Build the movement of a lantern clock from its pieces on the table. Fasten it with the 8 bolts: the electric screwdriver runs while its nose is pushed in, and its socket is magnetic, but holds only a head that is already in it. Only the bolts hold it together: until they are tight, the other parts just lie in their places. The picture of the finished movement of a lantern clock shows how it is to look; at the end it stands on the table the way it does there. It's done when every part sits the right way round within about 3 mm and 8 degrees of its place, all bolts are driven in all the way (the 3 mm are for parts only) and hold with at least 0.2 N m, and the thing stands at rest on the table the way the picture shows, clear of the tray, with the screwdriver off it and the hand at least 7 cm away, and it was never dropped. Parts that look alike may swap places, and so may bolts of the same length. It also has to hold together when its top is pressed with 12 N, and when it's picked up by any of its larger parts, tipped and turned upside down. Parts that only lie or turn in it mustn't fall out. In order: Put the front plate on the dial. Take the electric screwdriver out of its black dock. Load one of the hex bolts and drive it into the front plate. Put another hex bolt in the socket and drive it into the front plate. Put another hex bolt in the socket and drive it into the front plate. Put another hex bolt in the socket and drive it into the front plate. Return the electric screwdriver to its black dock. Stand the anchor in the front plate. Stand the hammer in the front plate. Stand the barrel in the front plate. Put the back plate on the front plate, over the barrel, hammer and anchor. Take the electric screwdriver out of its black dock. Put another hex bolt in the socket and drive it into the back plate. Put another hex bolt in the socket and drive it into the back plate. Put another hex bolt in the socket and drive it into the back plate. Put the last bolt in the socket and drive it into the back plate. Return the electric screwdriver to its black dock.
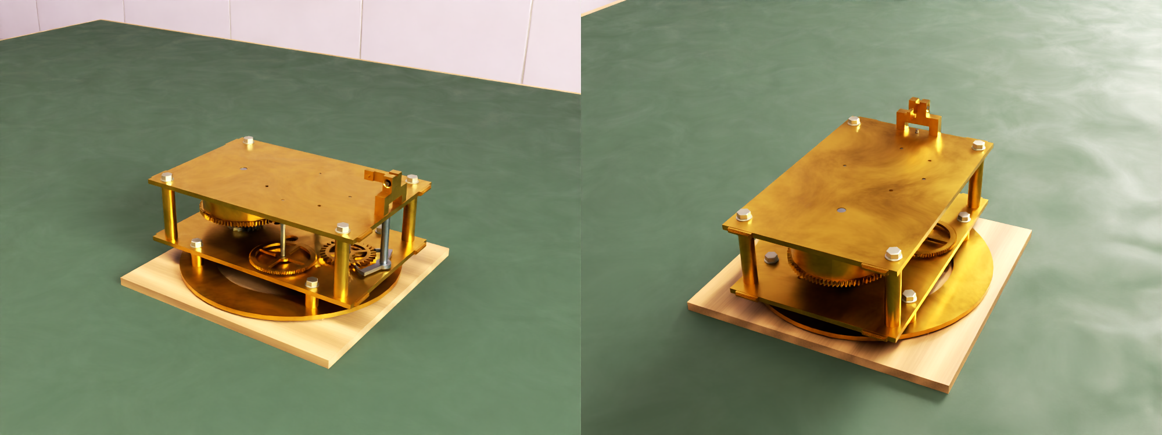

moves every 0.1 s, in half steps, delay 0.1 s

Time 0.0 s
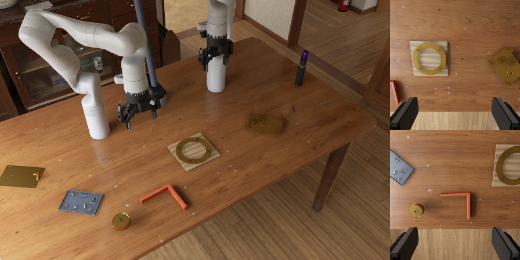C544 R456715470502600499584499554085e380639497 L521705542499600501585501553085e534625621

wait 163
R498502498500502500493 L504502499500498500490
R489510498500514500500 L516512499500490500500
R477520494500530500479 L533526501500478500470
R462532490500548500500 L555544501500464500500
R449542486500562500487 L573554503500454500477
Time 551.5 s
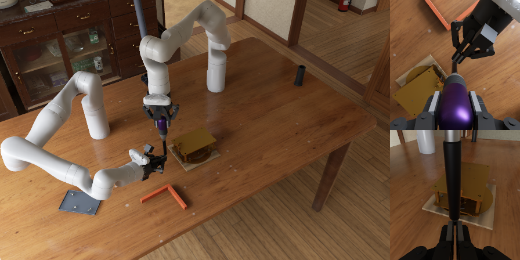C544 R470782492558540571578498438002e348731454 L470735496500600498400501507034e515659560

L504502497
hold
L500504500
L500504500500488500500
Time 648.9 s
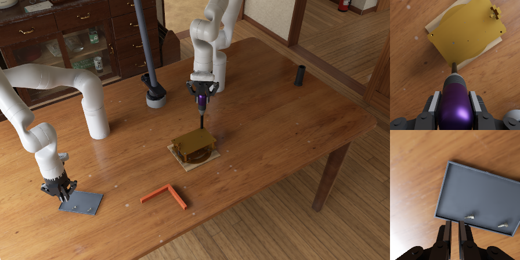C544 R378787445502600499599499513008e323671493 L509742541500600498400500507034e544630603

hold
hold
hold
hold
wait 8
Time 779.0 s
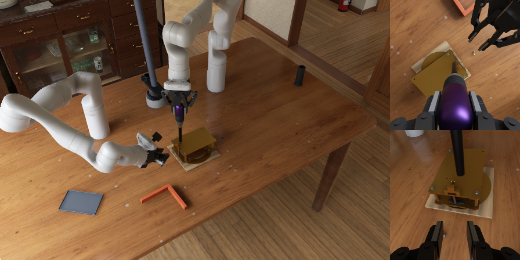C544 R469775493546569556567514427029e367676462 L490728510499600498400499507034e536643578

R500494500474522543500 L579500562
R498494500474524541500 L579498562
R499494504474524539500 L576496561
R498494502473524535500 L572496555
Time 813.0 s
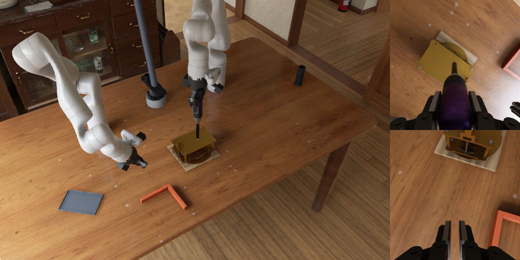C544 R446775476527591531579498439010e382645488 L507728514501600498463498407034e515635593

R436504466450500540500 L579512540
R447502470455500535500 L559526529
R462502478466500526500 L529536516
R477500485478500516500 L505532505
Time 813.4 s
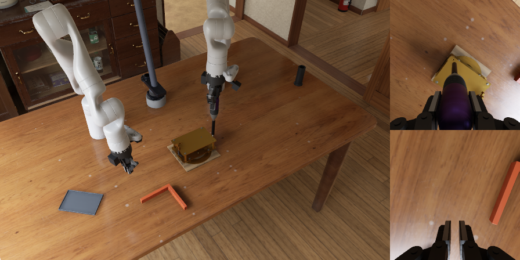C544 R434775468504600502579498439010e394634504 L520733521500600498463498407034e520632597

L498516500
R498500500 L500500498
hold
hold
hold
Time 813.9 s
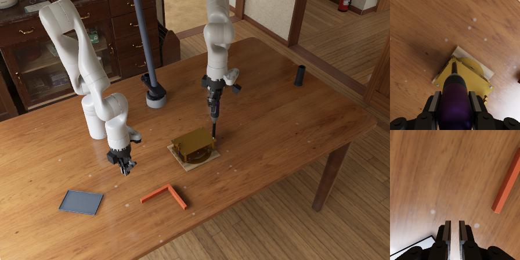C544 R433775468501600498579498439010e396633506 L520735521501600498463499407034e520632596

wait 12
L500504500
L498512498
L498516498
L500510498
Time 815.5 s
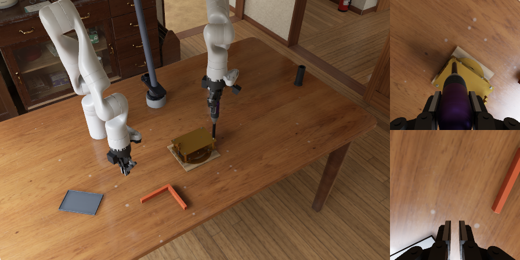C544 R433775468501600498579498439010e396633506 L519737521501600499463499407034e520633596

L500504500
L500502500
L500502500
L500504500
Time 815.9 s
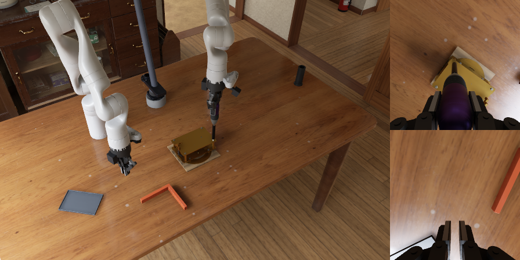C544 R433775468501600498579498439010e396633506 L519738520501600498463499407034e520633595

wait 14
L500498500
L500496500
hold
hold
hold
hold
L500500500
hold
L500502500
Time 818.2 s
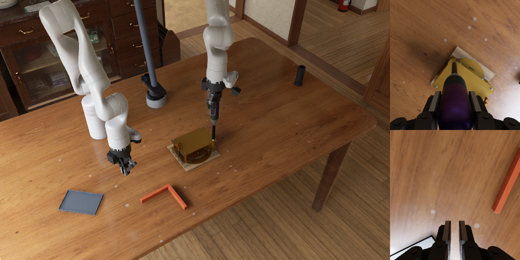C544 R433775468501600498579498439010e396633506 L519738520501600498463499407034e520633595

L500502500
L500502500
L500500500
hold
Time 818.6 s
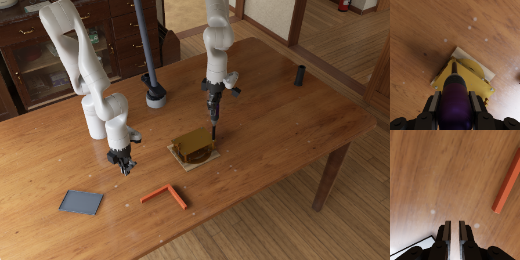C544 R433775468501600498579498439010e396633506 L519739520501600498463499407034e520633595

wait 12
L500500500
L500506500
L500510500
L500512500
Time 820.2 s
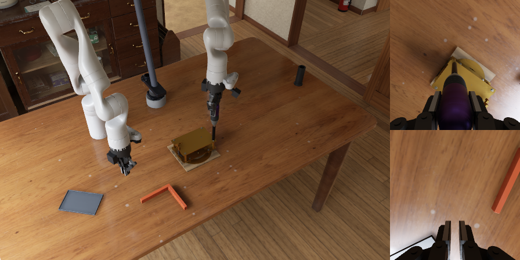C544 R433775468501600498579498439010e396633506 L519740520501600499463499407034e520633595

L500512500
hold
hold
hold
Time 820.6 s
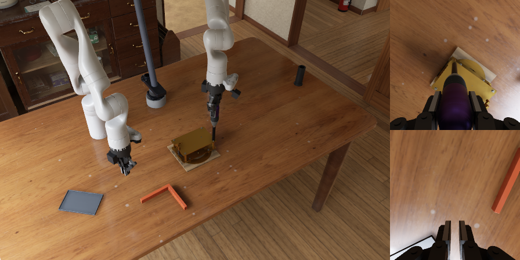C544 R433775468501600498579498439010e396633506 L520740520501600499463499407034e520633594

hold
hold
L498512500
L498516500
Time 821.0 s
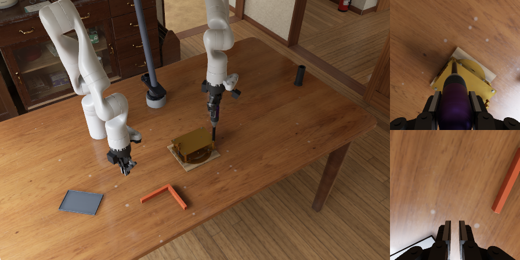C544 R433775468501600498579498439010e396633506 L520741520501600499463499407034e519633594

L498516500
L500514500
L500516500
hold
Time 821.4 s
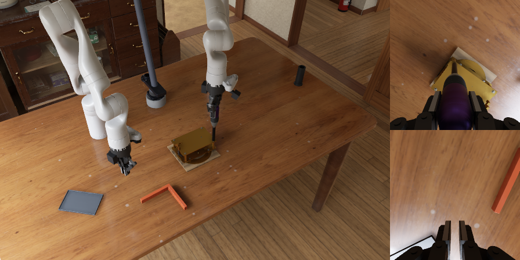C544 R433775468501600498579498439010e396633506 L519741520501600499463500407034e519634594

L498518500
hold
hold
L500518502
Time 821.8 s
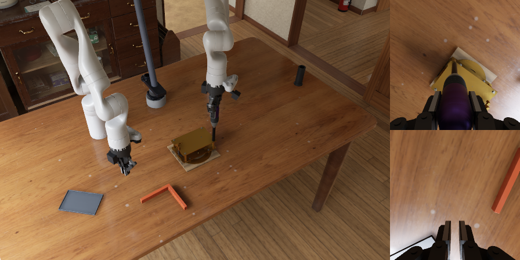C544 R433775468501600498579498439010e396633506 L519742520501600499463500407034e519634593

hold
hold
hold
hold
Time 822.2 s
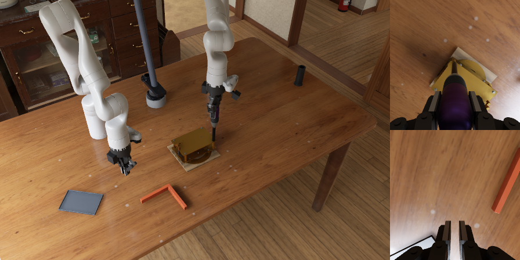C544 R433775468501600498579498439010e396633506 L520742520501600499463499407034e519634594

hold
hold
L498516500
L498518500
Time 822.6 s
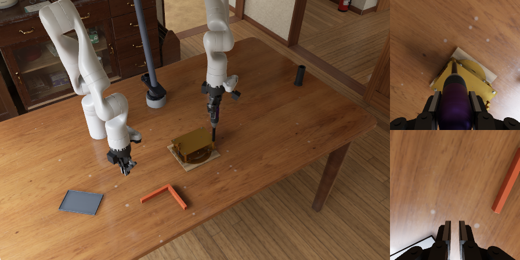C544 R433775468501600498579498439010e396633506 L519742520501600499464499407034e519634594

hold
hold
hold
hold
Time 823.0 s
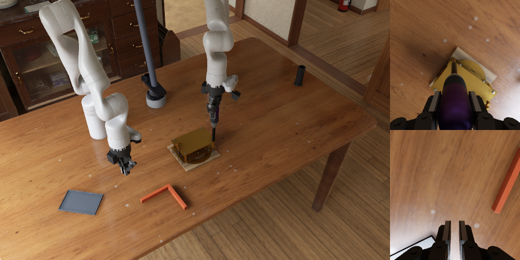C544 R433775468501600498579498439010e396633506 L519742520501600499463499407034e519634593

hold
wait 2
L500516502
hold
L500518502
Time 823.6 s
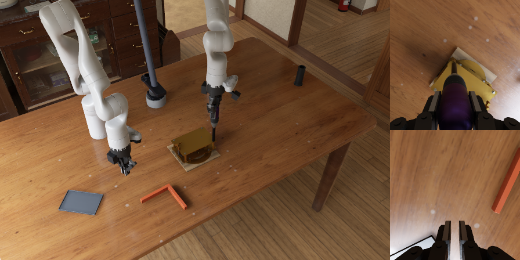C544 R433775468501600498579498439010e396633506 L519742520501600499463499407034e519634594

hold
hold
hold
hold
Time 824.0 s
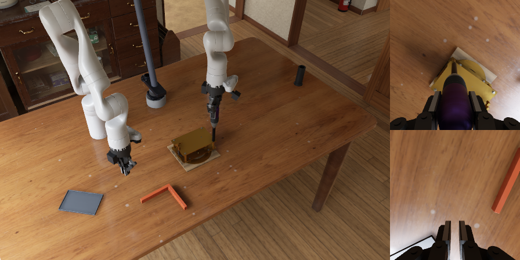C544 R433775468501600498579498439010e396633506 L519742520501600499463499407034e519634594

hold
Le512500496
hold
hold
hold
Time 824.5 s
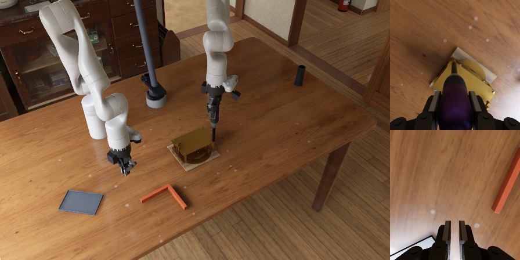C544 R433775468501600498579498439010e396633506 L519742520501600499463499407034e521633593

hold
hold
hold
hold
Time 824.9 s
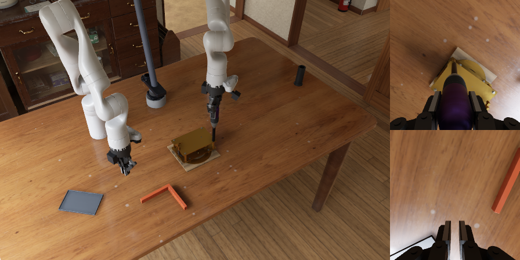C544 R433775468501600498579498439010e396633506 L519742520501600499463499407034e521633593

hold
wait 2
L498516502
L498508502
L498496502
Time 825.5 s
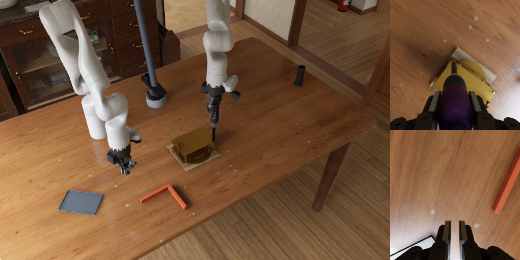C544 R433775468501600498579498439010e396633506 L519742520501600499463499407034e521633594

L500476500
L504458501500502500500
L523442517500504500500
L548446533500506500500
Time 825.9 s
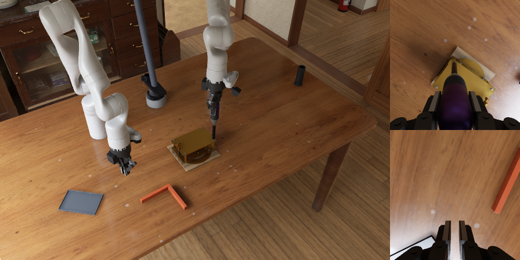C544 R433775468501600498579498439010e396633506 L521734521501600498462499408034e522632597

L567468554500510500500
L577482563500512500500
L582494568500512500500
L585494565500512500500
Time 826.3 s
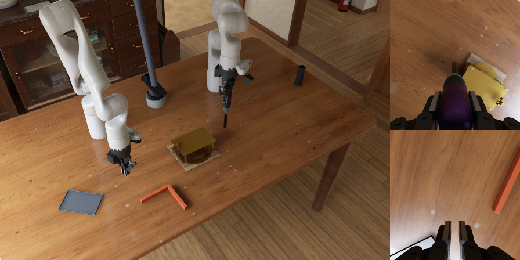C544 R433775468501600498579498439010e396633506 L536730534501600498454499411034e528627609

L583492566500512500500
L581492566502512500500
L579492566502512500500
L582494568502512500500
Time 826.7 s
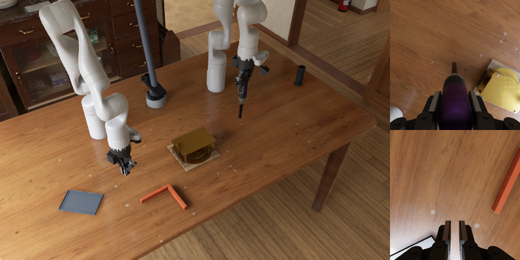C544 R433775468501600498579498439010e396633506 L554729548501600498446499416034e532625619

L582494568500512498500
L580492568500510498500
L582494570500510500500
L582496572500510500500
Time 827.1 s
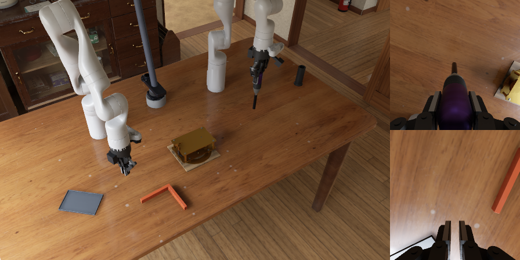C544 R433775468501600498579498439010e396633506 L571728563501600498439499421034e533624627

L580496572500510500500
L576494573502512498500
L576494571502512500500
L576494569500510500500
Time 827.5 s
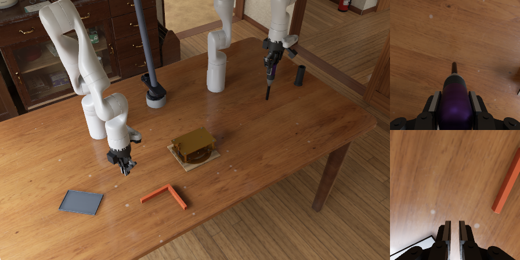C544 R433775468501600498579498439010e396633506 L588727578501600498433499426034e534624630

L574494571500510500500
L571494576502510500500
L569496578502510498500
L567496580500510498500
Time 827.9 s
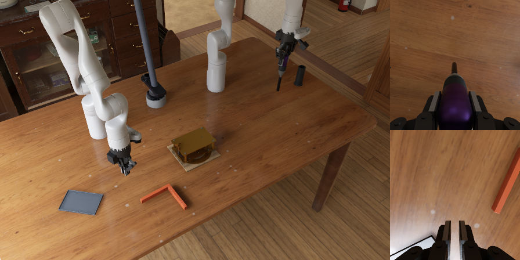C544 R433775468501600498579498439010e396633506 L603726594501600498427499431034e537624629

L566496583500512500500
L564496585500512500500
L566494585500512500500
L566494585500510498500
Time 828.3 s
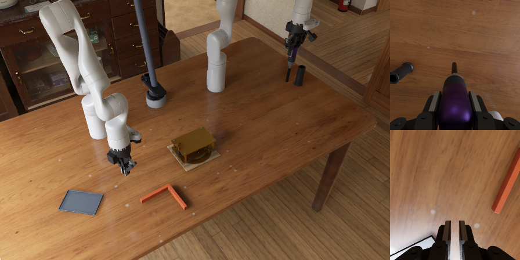C544 R433775468501600498579498439010e396633506 L617726612500600498421499438034e543625626

L566494583502510500500e549512476
L562494585502512500500
L560494584500512500500
L558496586500512498500
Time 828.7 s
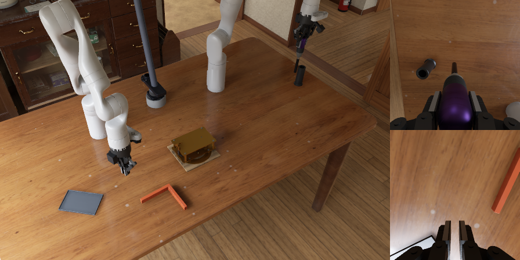C544 R433775468501600498579498439010e396633506 L630725630500600498416499445034e555628622

L558496584500512498500
L556496582500512500500
L540506560500508500500
L523518533
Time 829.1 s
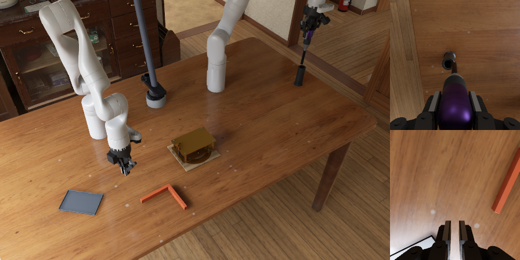C544 R433775468501600498579498439010e396633506 L641725646500600498412499452034e568632624

L509514509502502498500
L502504502
hold
hold
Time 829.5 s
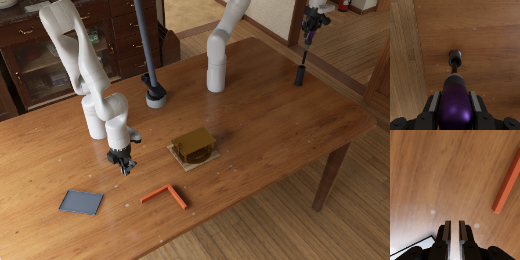C544 R433775468501600498579498439010e396633506 L642727648501600498412500453034e569632624

hold
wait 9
L500500500
L499510496
L499524494
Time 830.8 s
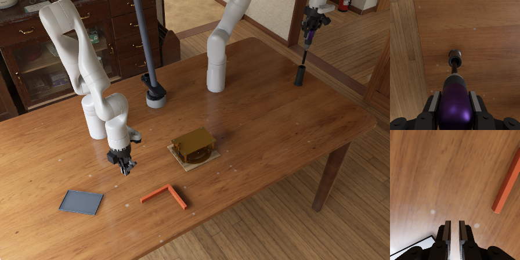C544 R433775468501600498579498439010e396633506 L642728647501600498412500453034e569632624

L497544494
L498558498
L498566500e522512488
L500566502500500500500
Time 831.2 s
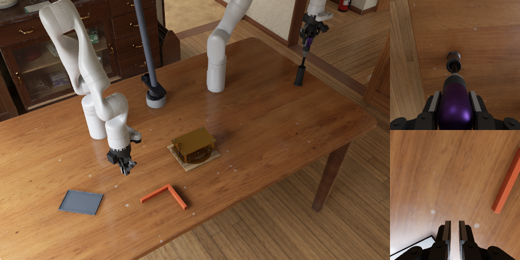C544 R433775468501600498579498439010e396633506 L642738647500600498412500453034e571633623

L500560500
L498550500
L500536500
L500526500
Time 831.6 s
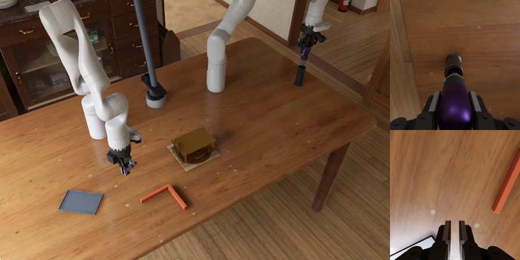C544 R433775468501600498579498439010e396633506 L642751647500600498412499453034e577636621

L500520500
L500518500
L500516500
L500516500
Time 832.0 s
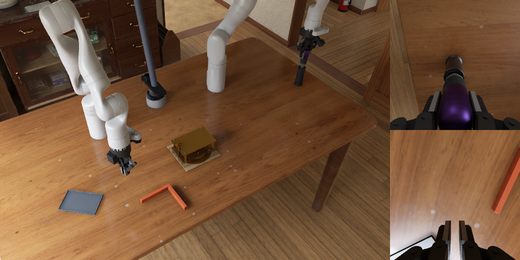C544 R433775468501600498579498439010e396633506 L642755647500600498412499453034e579637621

L500510500
hold
hold
hold
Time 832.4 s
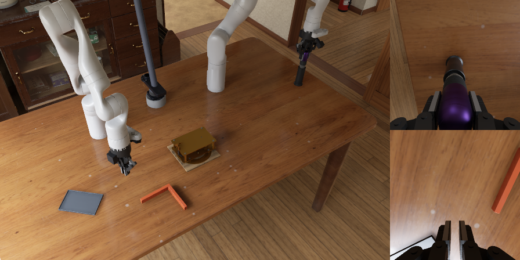C544 R433775468501600498579498439010e396633506 L642757647501600498412500453034e579637621

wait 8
L500498500498500502514
L500500500498500502506
L500500500500500500500
hold
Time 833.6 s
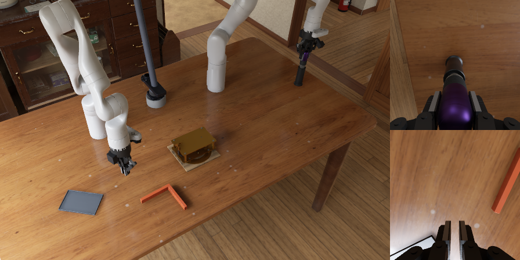C544 R433775468501600498579498439010e396633506 L642757647500600498412499453041e580638621

L500500500500500500513
hold
hold
hold
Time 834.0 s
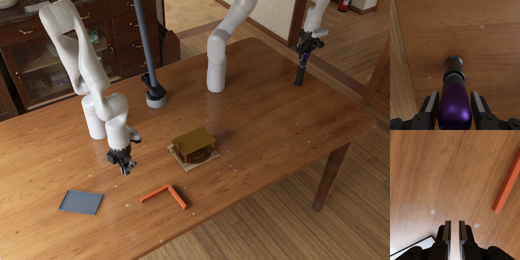C544 R433775468501600498579498439010e396633506 L642757647500600498412500453047e580638621

hold
L500488500
L500470498
L500442500
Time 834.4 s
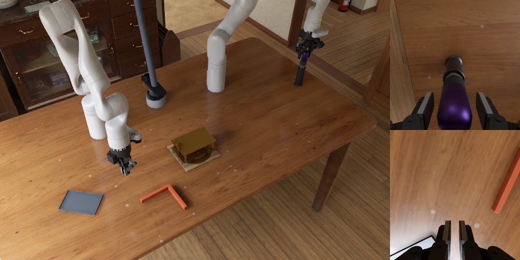C544 R433775468501600498579498439010e396633506 L642755647500600498412499453053e578637621

L501422504500500500503
L501420504
L500436500
L500462500
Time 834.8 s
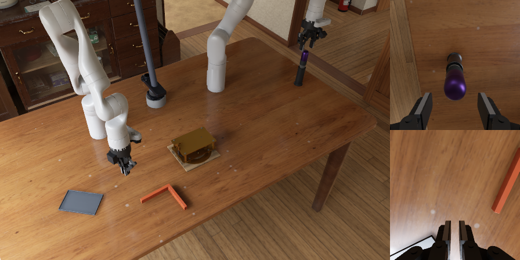C544 R433775468501600498579498439010e396633506 L642740647501600498412500453056e572633623

L500484500
L500498500
hold
hold
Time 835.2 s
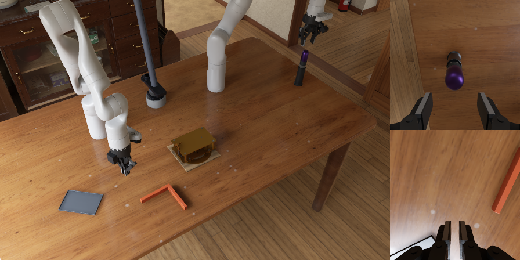C544 R433775468501600498579498439010e396633506 L642737647501600498412500453056e571633623

hold
hold
hold
hold
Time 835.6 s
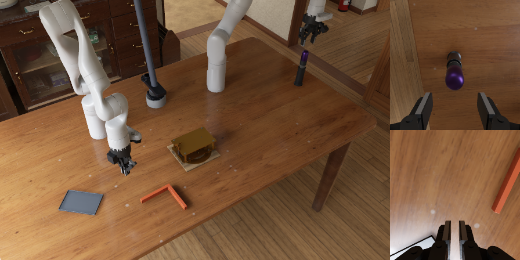C544 R433775468501600498579498439010e396633506 L642737647501600498412500453056e571633623

hold
hold
hold
hold
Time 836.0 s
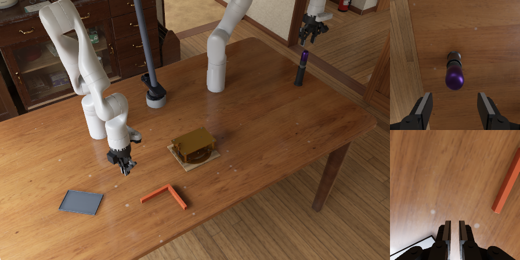C544 R433775468501600498579498439010e396633506 L642737647501600498412500453056e572633623

done
